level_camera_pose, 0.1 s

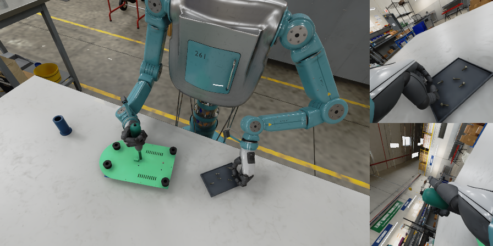R -77 519 368, 83 -44 -35, -36 5 -93, 0, tips 66 96 78, 21 36 84, 5 31 67. L 245 722 326, -25 96 -12, -25 6 97, 1, tips 18 -35 106, 18 -59 108, 6 -43 74. Base. Camera 1490, 5 77 64, 100 -7 0
R481630342583456465464505407000t500500500i500500500m500500500 L561680331475596488475506597001t500500500i500500500m500500500 B500500500

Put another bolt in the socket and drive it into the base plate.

R481630342582455465464505407000t498500503i501500488m501504490 L561681331m500500499
